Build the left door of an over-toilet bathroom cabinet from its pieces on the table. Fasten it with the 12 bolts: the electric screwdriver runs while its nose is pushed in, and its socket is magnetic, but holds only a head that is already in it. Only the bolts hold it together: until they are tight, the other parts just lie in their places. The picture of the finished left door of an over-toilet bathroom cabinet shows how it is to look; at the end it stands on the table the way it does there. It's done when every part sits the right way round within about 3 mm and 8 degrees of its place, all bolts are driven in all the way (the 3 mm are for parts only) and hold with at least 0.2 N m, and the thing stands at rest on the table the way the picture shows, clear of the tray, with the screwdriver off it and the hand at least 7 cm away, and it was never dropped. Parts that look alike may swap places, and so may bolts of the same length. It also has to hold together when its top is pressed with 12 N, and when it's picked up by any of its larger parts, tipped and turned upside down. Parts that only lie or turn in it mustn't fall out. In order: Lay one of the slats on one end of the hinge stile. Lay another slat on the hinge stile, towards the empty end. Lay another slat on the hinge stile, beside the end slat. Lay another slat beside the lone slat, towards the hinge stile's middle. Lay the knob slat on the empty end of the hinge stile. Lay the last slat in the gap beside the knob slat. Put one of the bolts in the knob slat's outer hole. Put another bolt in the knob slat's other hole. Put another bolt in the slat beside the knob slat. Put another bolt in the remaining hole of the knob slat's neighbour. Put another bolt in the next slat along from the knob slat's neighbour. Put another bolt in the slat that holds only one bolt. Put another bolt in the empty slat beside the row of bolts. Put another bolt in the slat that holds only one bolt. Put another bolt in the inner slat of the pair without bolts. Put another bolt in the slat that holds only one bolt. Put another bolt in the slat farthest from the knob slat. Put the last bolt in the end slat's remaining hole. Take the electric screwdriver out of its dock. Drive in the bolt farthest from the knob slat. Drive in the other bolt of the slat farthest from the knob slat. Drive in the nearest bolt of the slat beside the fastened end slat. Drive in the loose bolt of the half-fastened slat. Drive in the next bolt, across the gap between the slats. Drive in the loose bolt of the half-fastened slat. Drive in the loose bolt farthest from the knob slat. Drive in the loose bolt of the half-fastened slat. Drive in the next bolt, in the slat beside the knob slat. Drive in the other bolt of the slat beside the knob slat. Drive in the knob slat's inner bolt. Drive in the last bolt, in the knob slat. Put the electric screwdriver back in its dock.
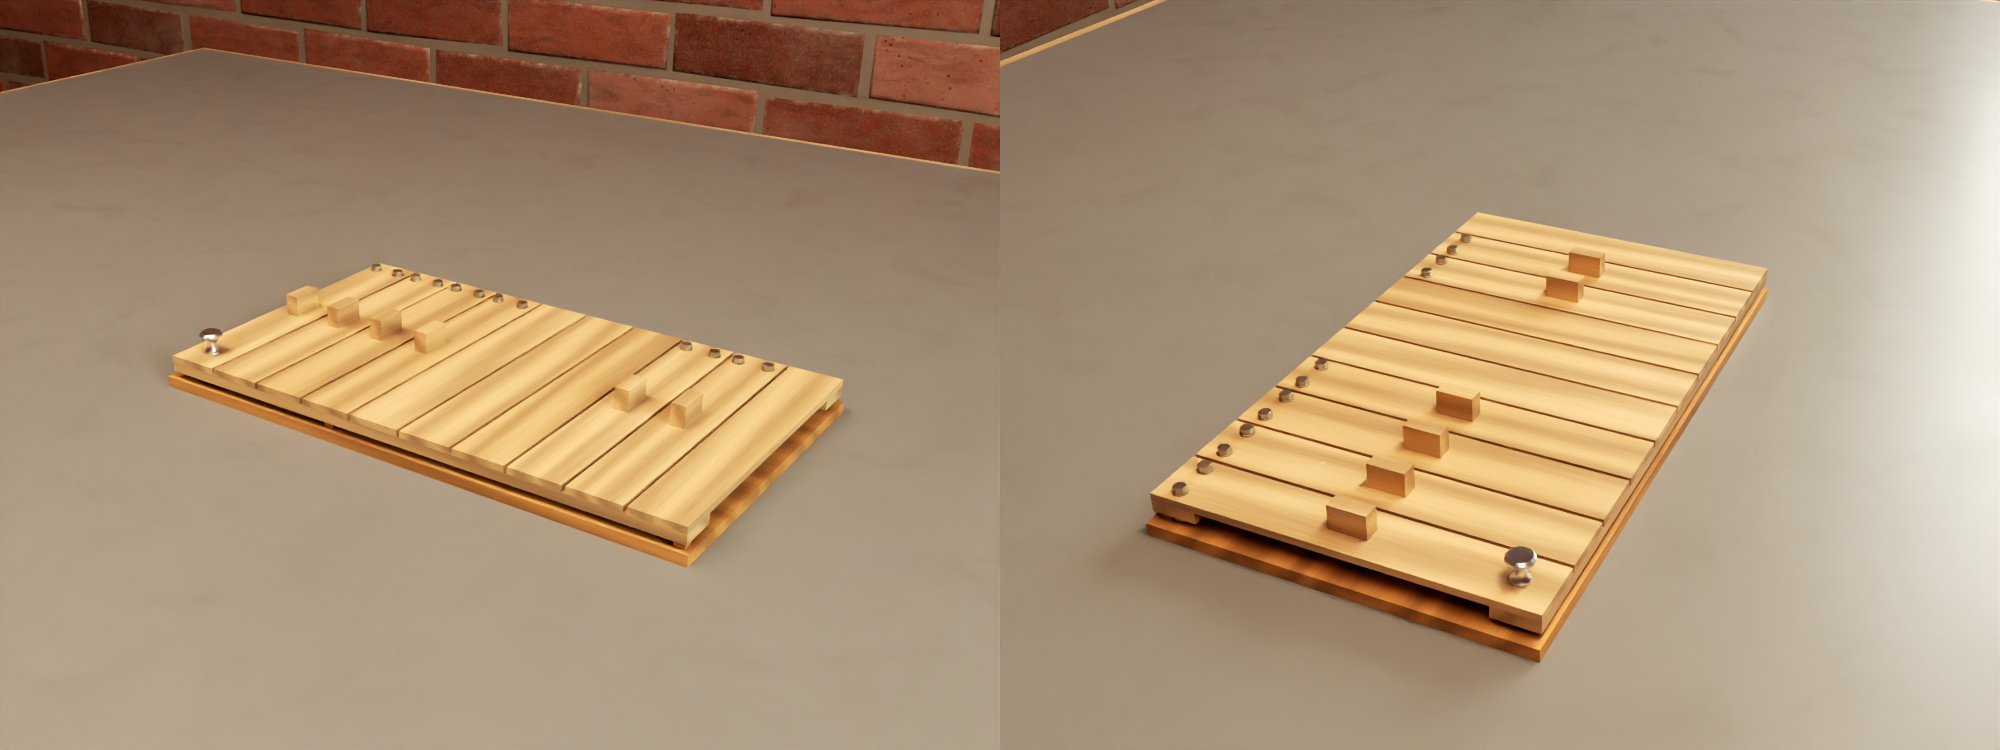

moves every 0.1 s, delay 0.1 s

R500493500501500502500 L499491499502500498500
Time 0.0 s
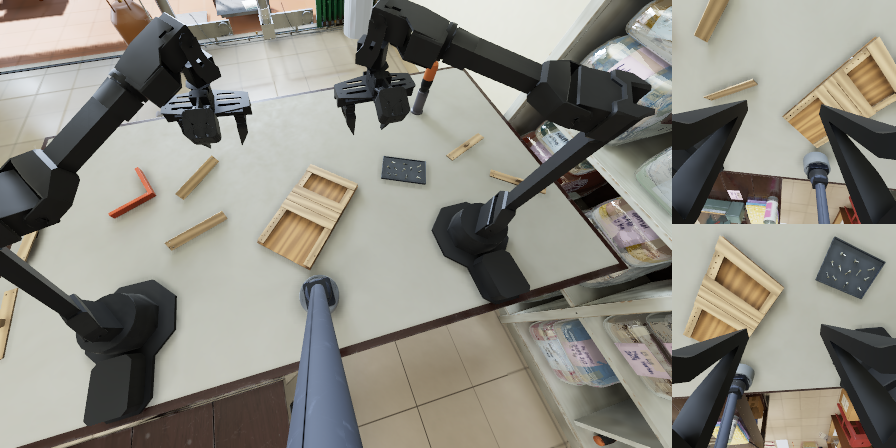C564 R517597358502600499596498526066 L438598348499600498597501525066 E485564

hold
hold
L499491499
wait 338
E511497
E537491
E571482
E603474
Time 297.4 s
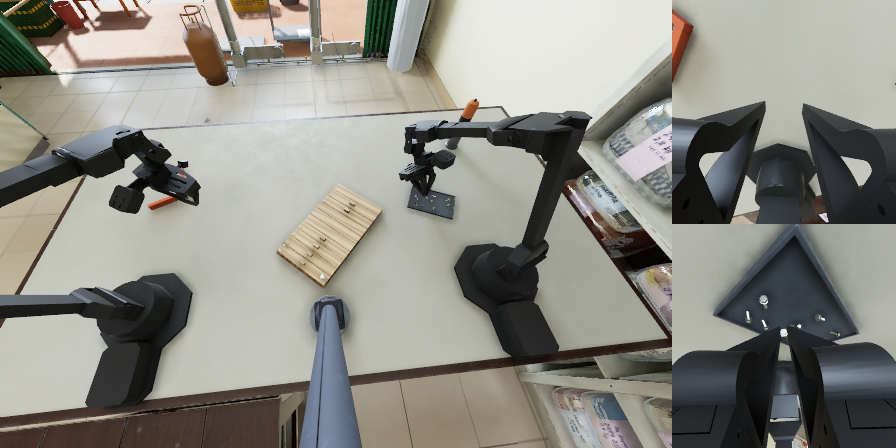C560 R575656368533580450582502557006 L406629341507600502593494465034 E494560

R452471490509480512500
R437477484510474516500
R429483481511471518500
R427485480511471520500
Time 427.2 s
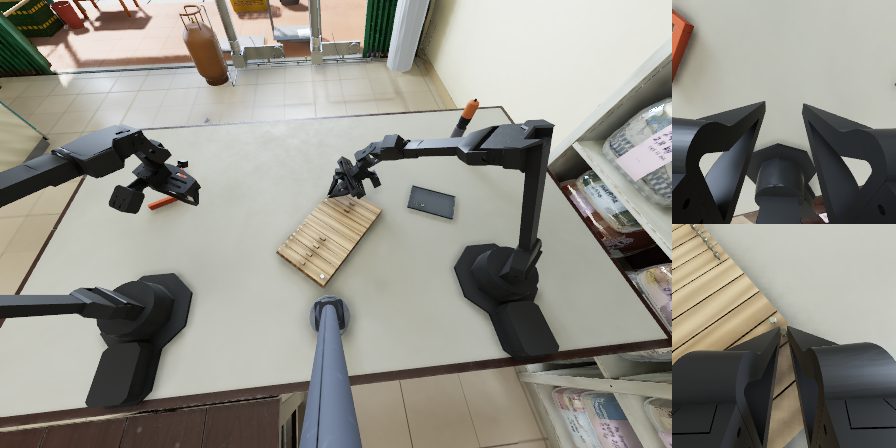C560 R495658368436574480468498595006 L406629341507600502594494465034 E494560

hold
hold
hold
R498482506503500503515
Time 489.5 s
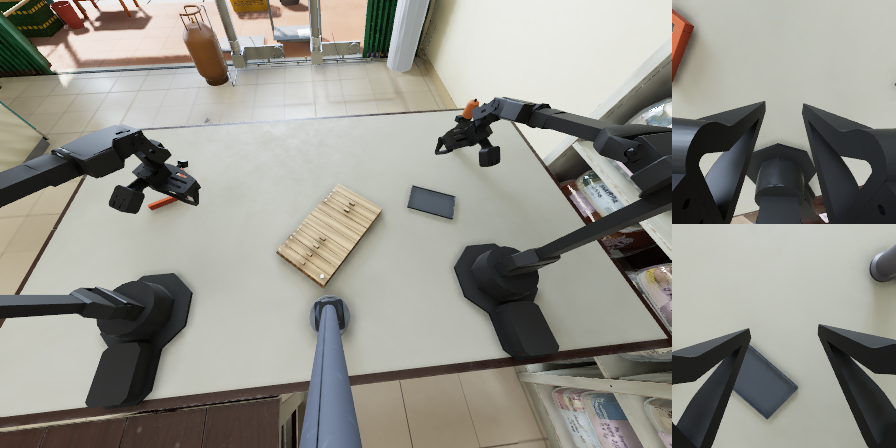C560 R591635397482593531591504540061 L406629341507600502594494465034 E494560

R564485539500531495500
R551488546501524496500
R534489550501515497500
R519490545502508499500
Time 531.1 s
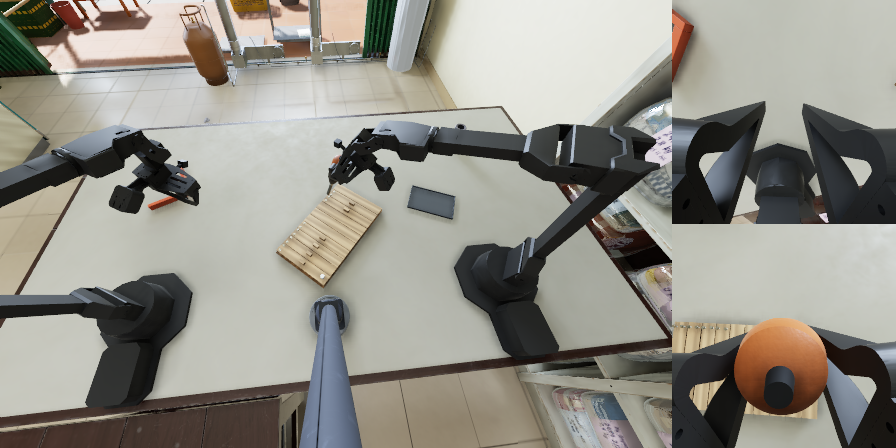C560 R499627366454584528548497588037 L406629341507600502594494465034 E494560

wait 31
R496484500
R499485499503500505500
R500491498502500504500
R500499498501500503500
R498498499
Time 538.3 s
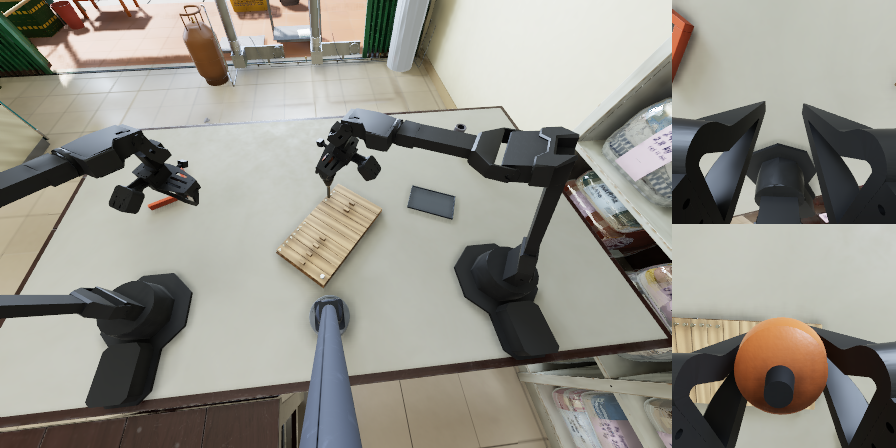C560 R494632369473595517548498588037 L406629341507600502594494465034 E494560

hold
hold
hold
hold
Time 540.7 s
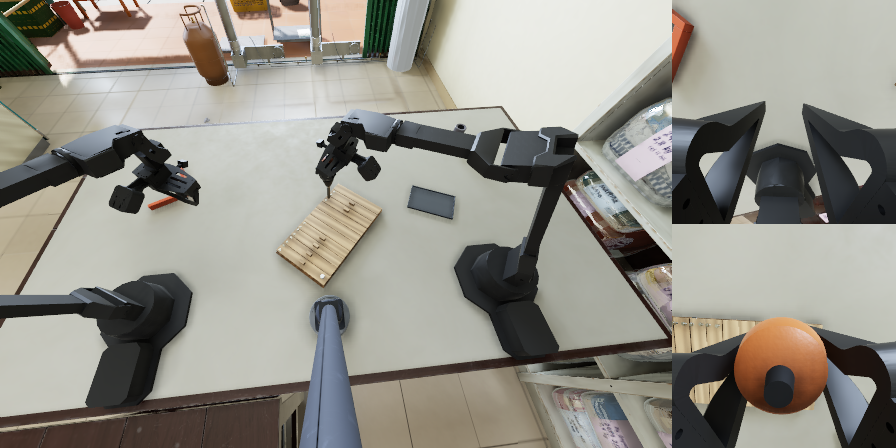C560 R494632369473595517547498588037 L406629341507600502594494465034 E494560

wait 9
R505499499501501502500
R506486496505501508500
R508478493508501514500
R510478491510500518500
R511482491512500520500
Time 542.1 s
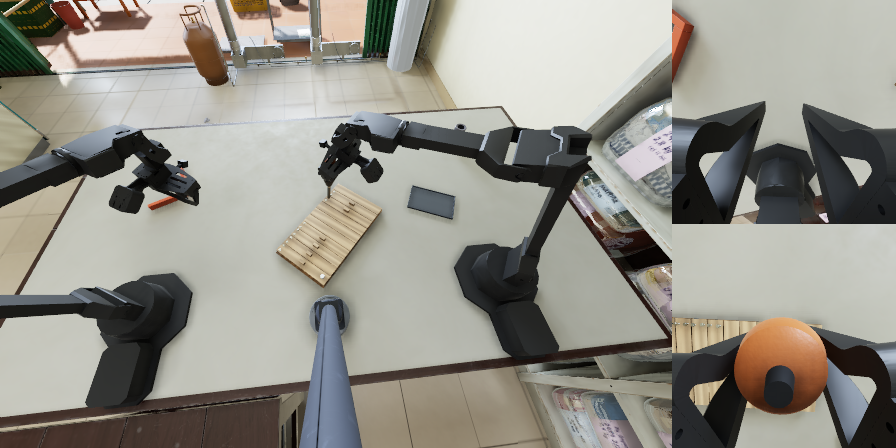C560 R495631368468593520548498588037 L406629341507600502594494465034 E494560

R512483490513500522500
R513484489513500523500
R513485490514499524500
R510484491512499522500
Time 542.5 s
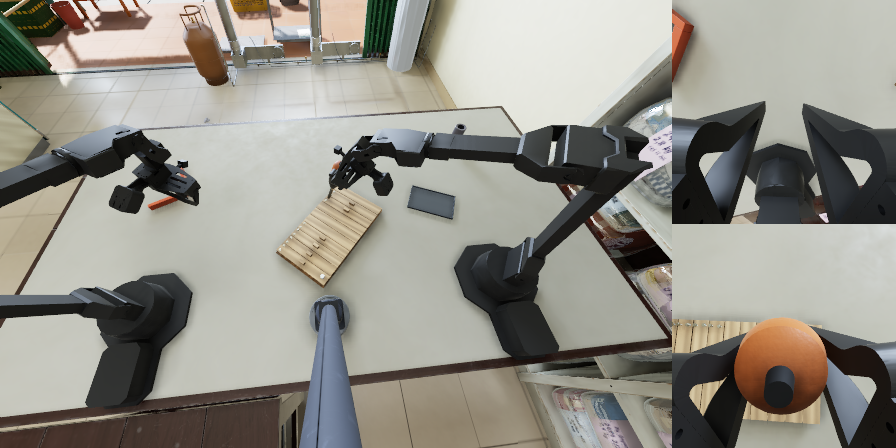C560 R500632365453583529548497587037 L406629341507600502594494465034 E494560

R506481494509499517500
R500474497507499512500
R493465501
R486461502502499503500
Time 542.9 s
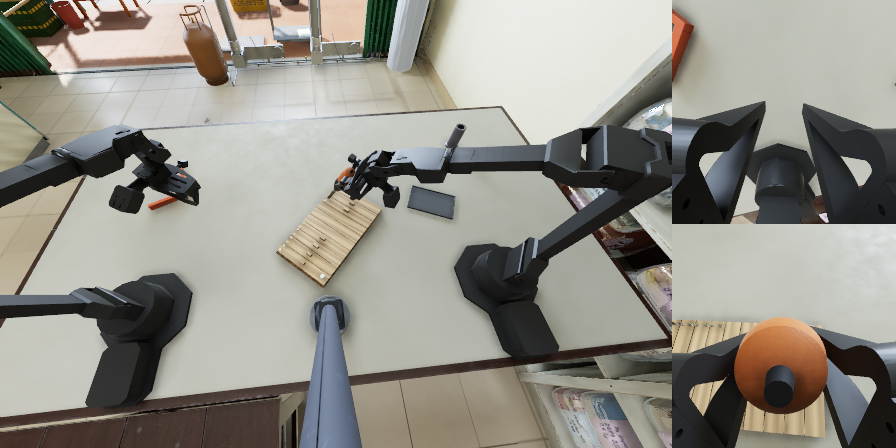C560 R504633363441573535548497588037 L406629341507600502594494465034 E494560

R478463501497498496500
R473467500495497492500
R475477498495497490500
R480481497496497493500
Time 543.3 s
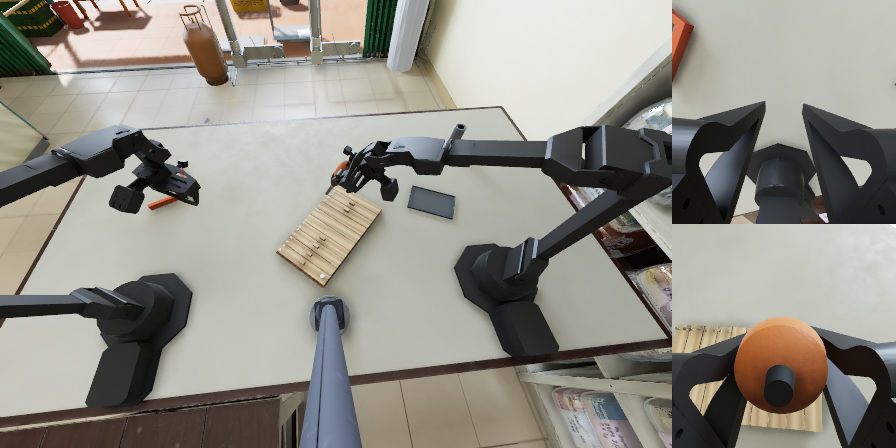C560 R500627363445577533547497588037 L406629341507600502594494465034 E494560

R485481499498498497500
R488482500500499500500
R491483501501499502500
R492483501
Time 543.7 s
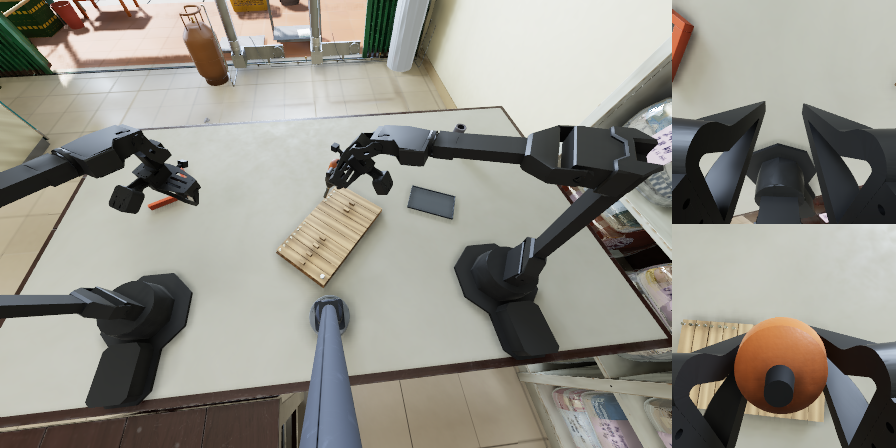C560 R497627362452583527545497589037 L406629341507600502594494465034 E494560

hold
hold
hold
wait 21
R496484500
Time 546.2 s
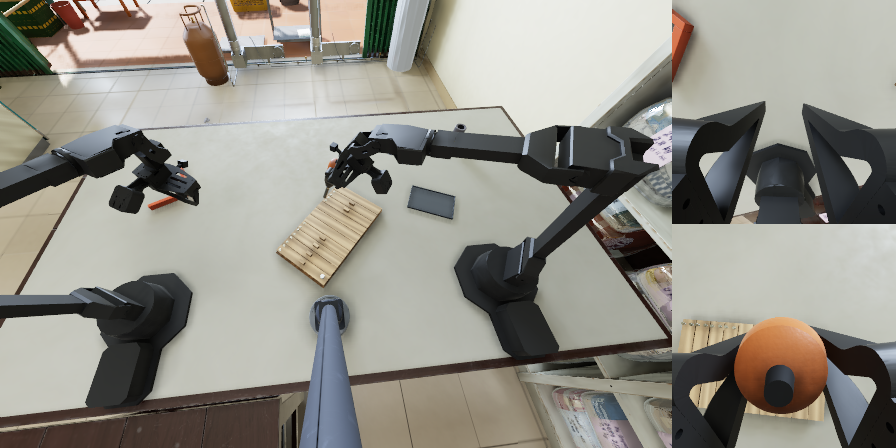C560 R497627362453584527545497589037 L406629341507600502594494465034 E494560

R499485498
R500491498502500504500
R500499498501500503500
R498498499
R497496500502500503500
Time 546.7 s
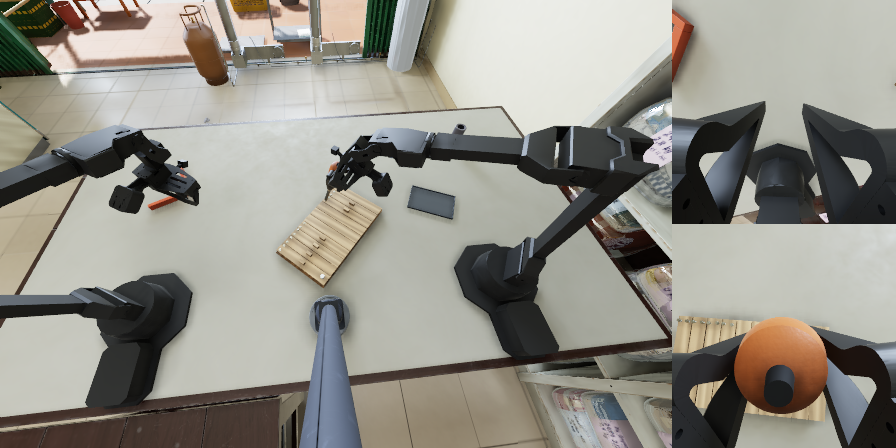C560 R497629362453584526545497589037 L406629341507600502594494465034 E494560

R496494501
R495493501
R492489502501500502500
R489486503
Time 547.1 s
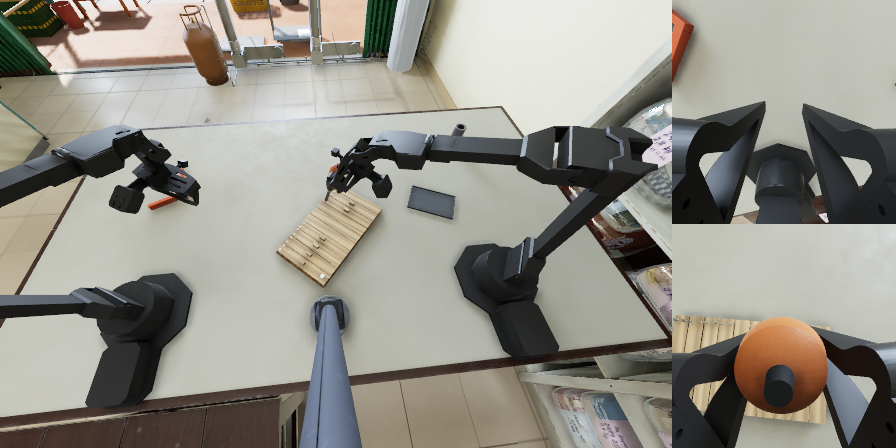C560 R497630362453584527545497589037 L406629341507600502594494465034 E494560

R486485507499500498500
R484485511496500494500
R483488513494501490500
R484492513493501487500
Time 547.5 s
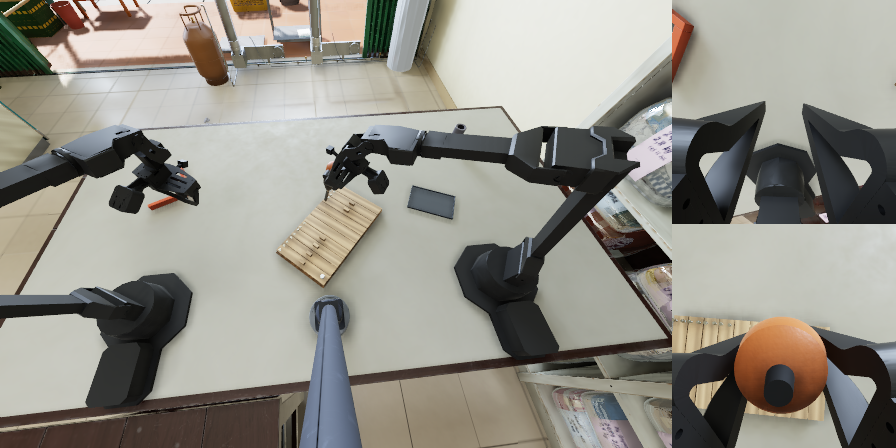C560 R495630363459588524545497589037 L406629341507600502594494465034 E494560

R487496511494500488500
R491499508495500491500
R496502506497500495500
R498502505
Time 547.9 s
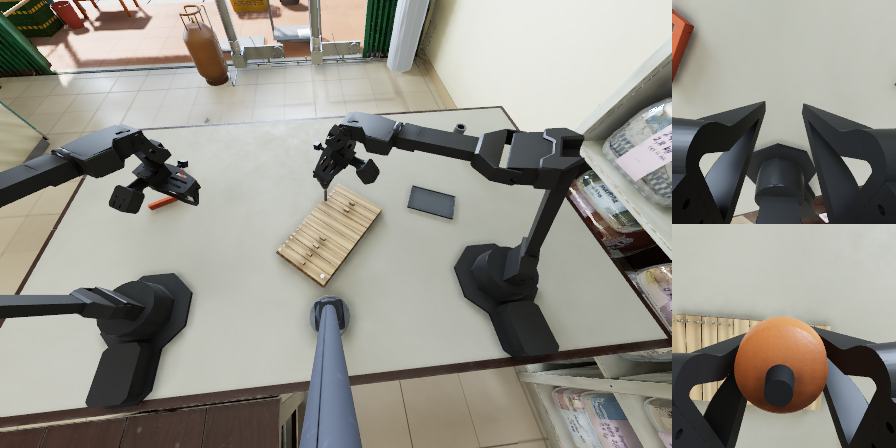C560 R492631365471594517545498589037 L406629341507600502594494465034 E494560

R501505503499500498500
R504509502499500498500
R505509501499500497500
R505509501
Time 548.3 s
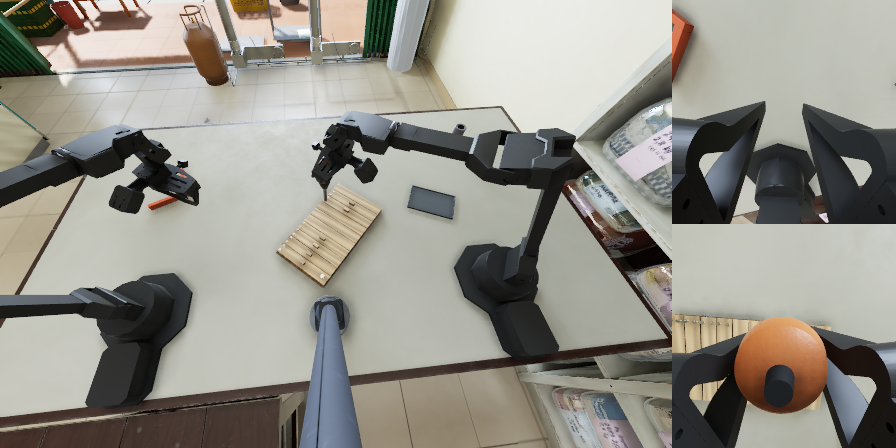C560 R491631365472595516545498589037 L406629341507600502594494465034 E494560

hold
hold
hold
hold
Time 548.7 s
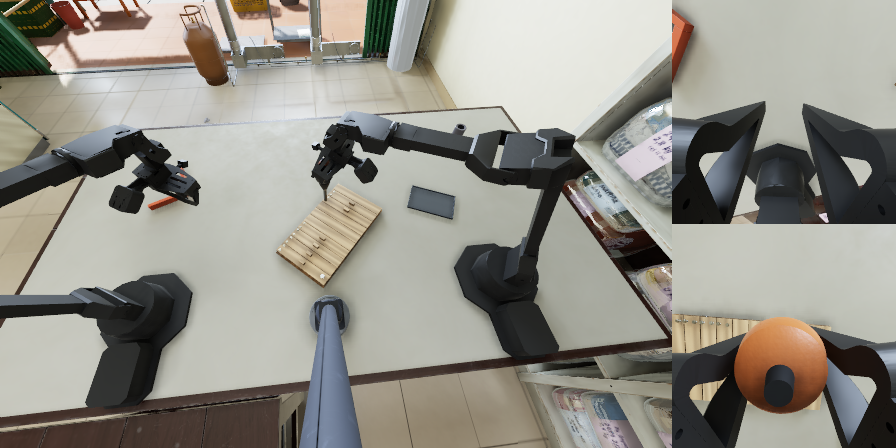C560 R491631365472595516545498589037 L406629341507600502594494465034 E494560

hold
hold
hold
hold
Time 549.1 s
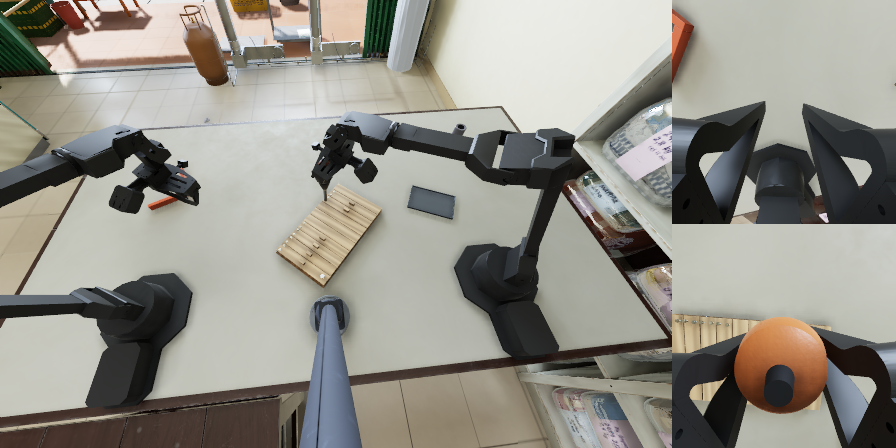C560 R491632365472595516545498589037 L406629341507600502594494465034 E494560

hold
hold
hold
hold
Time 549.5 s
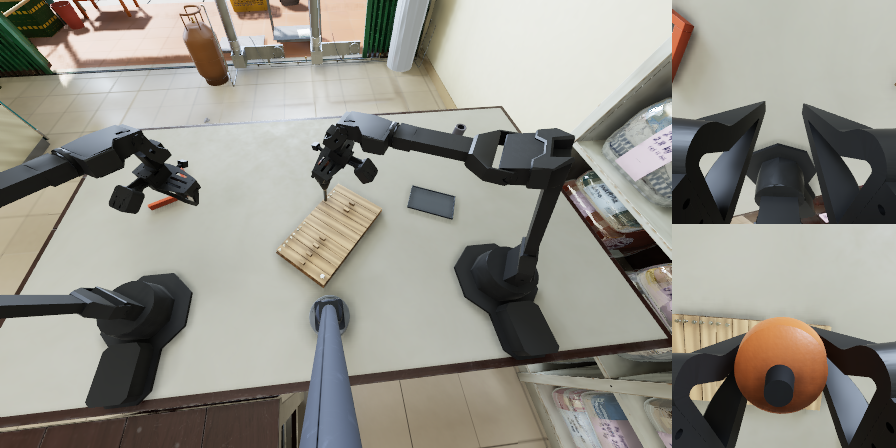C560 R491632365472595516545498589037 L406629341507600502594494465034 E494560

hold
hold
hold
hold
